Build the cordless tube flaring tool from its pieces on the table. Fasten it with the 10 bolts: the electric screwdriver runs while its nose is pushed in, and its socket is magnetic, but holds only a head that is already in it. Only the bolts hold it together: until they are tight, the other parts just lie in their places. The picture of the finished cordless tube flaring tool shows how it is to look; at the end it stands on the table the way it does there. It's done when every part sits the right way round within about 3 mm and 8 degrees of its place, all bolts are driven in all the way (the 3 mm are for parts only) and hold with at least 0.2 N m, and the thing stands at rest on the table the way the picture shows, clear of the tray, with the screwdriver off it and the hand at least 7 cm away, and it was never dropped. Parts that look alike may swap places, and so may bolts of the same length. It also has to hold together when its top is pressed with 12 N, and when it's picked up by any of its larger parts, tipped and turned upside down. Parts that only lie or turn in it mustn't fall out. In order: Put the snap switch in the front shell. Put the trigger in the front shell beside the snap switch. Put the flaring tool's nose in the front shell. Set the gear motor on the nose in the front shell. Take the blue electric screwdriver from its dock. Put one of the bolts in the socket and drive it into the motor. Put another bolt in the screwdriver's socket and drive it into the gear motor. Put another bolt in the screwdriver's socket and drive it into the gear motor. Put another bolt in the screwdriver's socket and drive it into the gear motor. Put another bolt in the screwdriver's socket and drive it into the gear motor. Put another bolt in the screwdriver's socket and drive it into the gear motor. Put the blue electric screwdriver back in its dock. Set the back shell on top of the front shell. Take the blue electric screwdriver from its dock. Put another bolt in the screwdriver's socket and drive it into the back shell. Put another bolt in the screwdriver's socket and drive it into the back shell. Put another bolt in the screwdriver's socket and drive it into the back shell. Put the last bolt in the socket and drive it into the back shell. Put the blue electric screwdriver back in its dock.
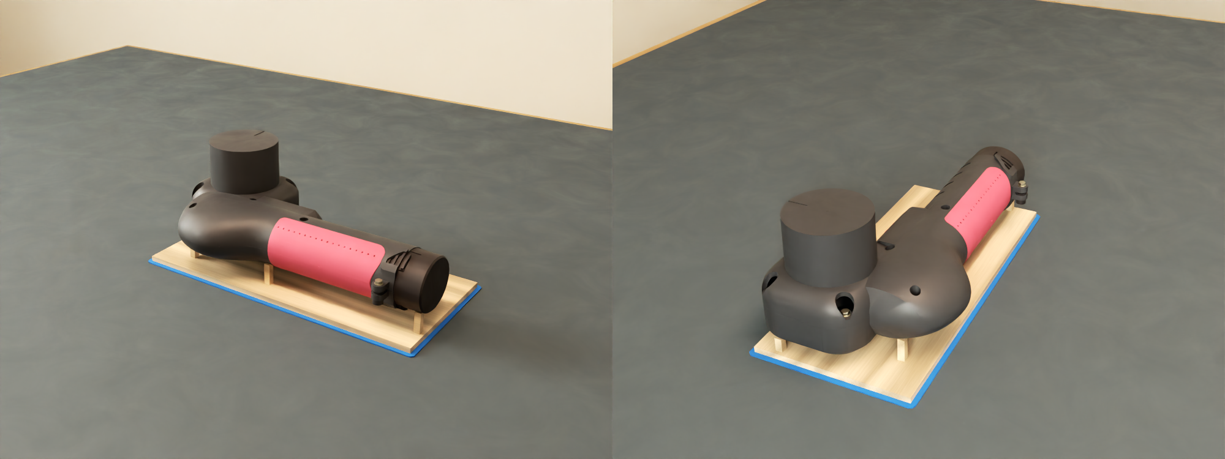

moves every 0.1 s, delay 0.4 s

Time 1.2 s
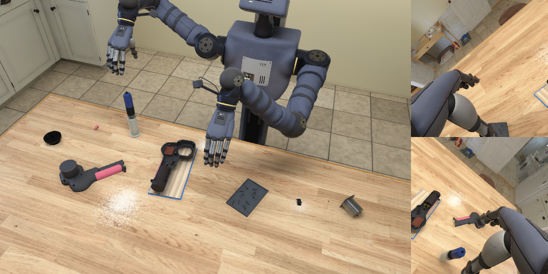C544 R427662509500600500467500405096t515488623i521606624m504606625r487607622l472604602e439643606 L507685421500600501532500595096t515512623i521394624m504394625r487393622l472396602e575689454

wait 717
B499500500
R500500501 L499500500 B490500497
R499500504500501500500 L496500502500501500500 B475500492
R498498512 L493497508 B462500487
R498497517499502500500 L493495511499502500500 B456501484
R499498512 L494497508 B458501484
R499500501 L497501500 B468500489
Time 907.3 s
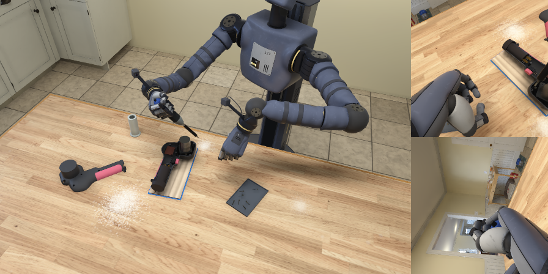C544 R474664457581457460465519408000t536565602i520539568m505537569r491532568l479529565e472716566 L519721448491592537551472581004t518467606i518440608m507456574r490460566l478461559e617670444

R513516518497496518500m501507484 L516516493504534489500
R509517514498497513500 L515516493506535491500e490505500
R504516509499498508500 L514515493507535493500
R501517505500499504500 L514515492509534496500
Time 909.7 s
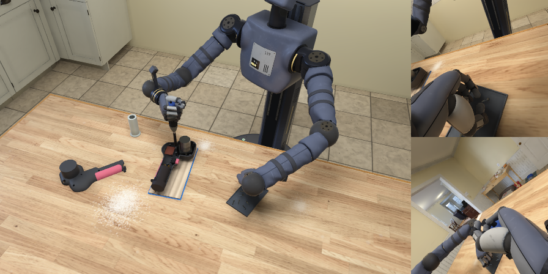C544 R484688472596501472472493404000t536565602i520539568m505537569r491532568l479529565e471723577 L547751431519598506514504401004t518467606i518440608m507456574r490460566l478461559e601690445

hold
Rm500507483
hold
hold
Rr500507479
hold
hold
hold
Rm501507484
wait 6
Ri501507486m500507483
hold
hold
hold
Rr499507479
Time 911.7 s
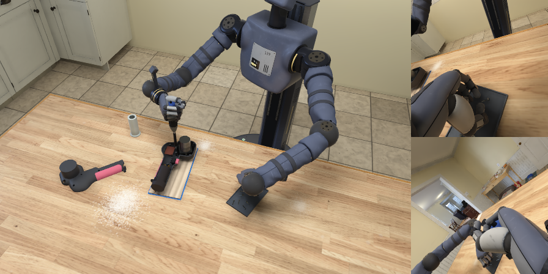C544 R484688472596501472472493404000t536565602i521539568m506537569r491532568l479529565e471723577 L546751431519598506514503401004t518467606i518440608m507456574r490460566l478461559e601690445

Ri500506486
hold
Rl500511484
Rt499507496
Rm499507484
hold
hold
hold
Rt498507495i499507485
hold
hold
Rm500507484
hold
Rt498507496l499511484
hold
hold
hold
hold
Ri500506485m501507483
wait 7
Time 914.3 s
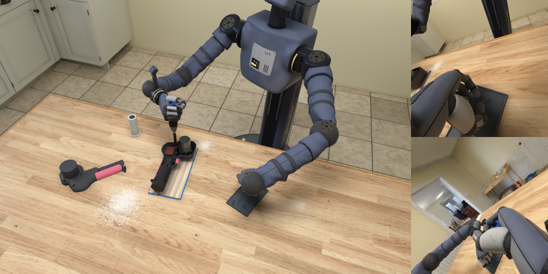C544 R484688472596501472472493404000t536565602i520539568m506537569r491532568l479529565e471723577 L546751431519598506514503401004t518467606i518440608m507456574r490460566l478461559e601690445

Rm500507484
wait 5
Rt497507496
hold
hold
hold
hold
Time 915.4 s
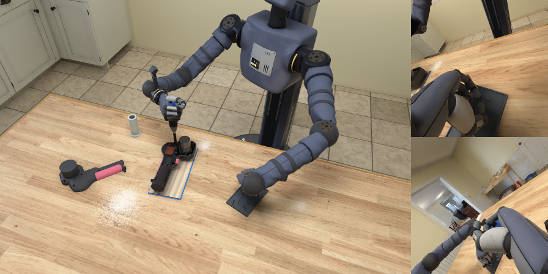C544 R484688472596501472472493404000t536565602i520539568m506537569r491532568l479529565e471723577 L546751431519598506514503401004t518467606i518440608m507456574r490460566l478461559e601690445

Rm499507483
Rt498507495
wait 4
Rt499507496m500507483
hold
hold
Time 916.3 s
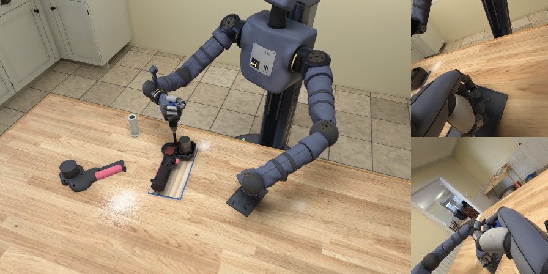C544 R484688472596501472472493404000t535565602i520539568m505537569r491532568l479529565e471723577 L546751431519598506514503401004t518467606i518440608m507456574r490460566l478461559e601690445

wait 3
Ri501506485
Rm501507484
Rt498508495
hold
hold
Ri500507485
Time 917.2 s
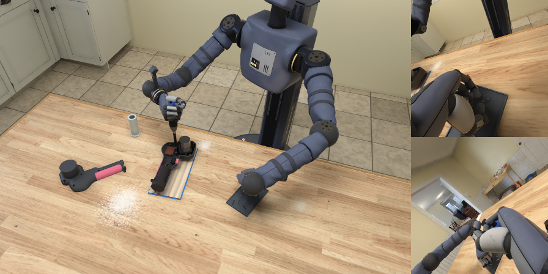C544 R484688472596501472472493404000t536565602i521539568m506537569r491532568l479529565e471723577 L546751431519598506514503401004t518467606i518440608m507456574r490460566l478461559e601690445

hold
hold
Rm500507484
hold
Ri499507485
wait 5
R501500501 L501502501
R502503502m499507483 L501507503499500500500
R502505503 L501510504
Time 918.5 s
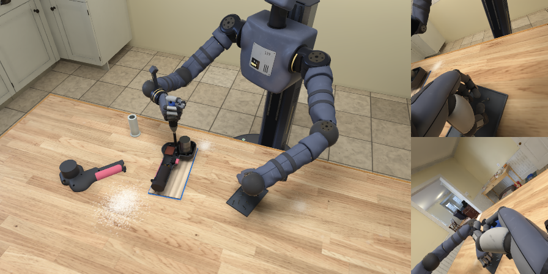C544 R484688472596501472472493404000t536565602i520539568m506537569r491532568l479529565e471723577 L546751431519598506514503401004t518467606i518440608m507456574r490460566l478461559e601690445

R502505503 L502511505499500501500e503501500
R502503502i500506485l500511484 L501511504
L501509502
L500506501
Rm500507483 Lt499500501
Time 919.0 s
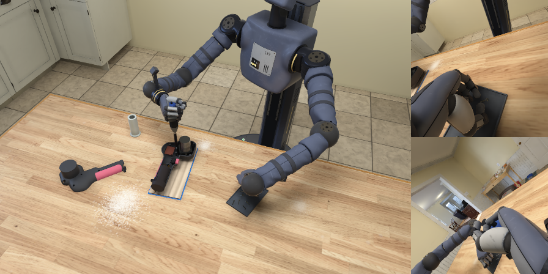C544 R484689473596501472472493404000t536565602i520539568m505537569r491532568l479529565e471724577 L547754432519598505514503401004t518467606i518440608m507456574r490460566l478461559e602692445

hold
hold
Li500499500
hold
Lt498501502
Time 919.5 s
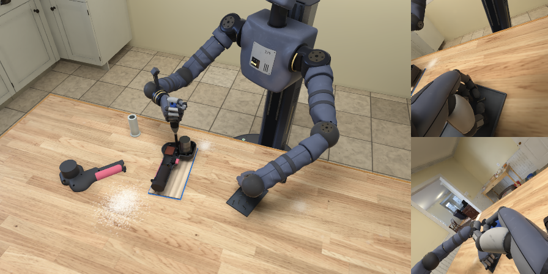C544 R485690473596501472472493404000t536565602i520539568m505537569r491532568l479529565e472725578 L547757433518598505514502401003t518467605i518440608m507456574r490460566l478461559e602692446

hold
hold
Rm501507484
Rl499511484 Lt498501502
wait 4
Lt497501502
hold
Rm500507484
hold
Lt498502502
hold
Lt498503502
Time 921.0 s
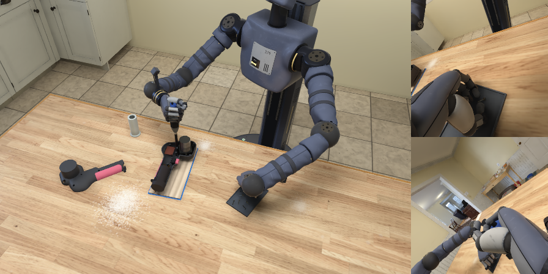C544 R485690473596501472472493404000t536565603i520539568m505537569r491532568l479529565e472725578 L547757433518598504514502401004t517466606i518439607m507456574r490460566l478461559e602692446

hold
hold
hold
hold
Rt498509495
Rm499507483 Lt498503502
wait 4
R500501499
R500502499m500507483
R500502499
R500502499
Lt499503501
R501501501t497509494
Rr500507479
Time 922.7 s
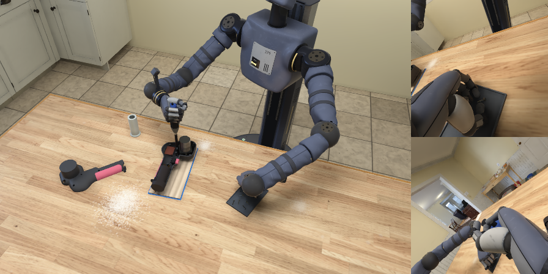C544 R485691473596501472472493404000t536565603i520539568m505537569r491532568l479529565e472725578 L547757433518598504514502401004t517466606i518439607m507456574r490460566l478461559e602692446

R500500501
R499500501
R498500500t498509494m501507484 Lt500498500i500503499m500500499r500500499l501500499
R499500498 L500500500t501495498i501506497m500500497r500500497l501500497
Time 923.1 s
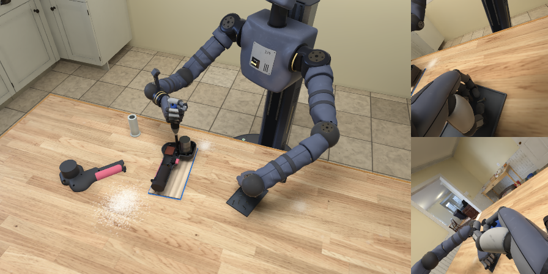C544 R485691473596501472472493404000t535565603i520539568m505537569r491532568l479529565e473725578 L547757433518598504514502401004t518467605i518439607m507456574r490460566l478461559e602692446

R500500497i501506485 L501502500t501493498i501507497
R501500498 Lt500501501i500498501m499500502r500500501l500500501
R502500499 L500501500m499500502l500500502
R502500501 Lt499506504m500500502
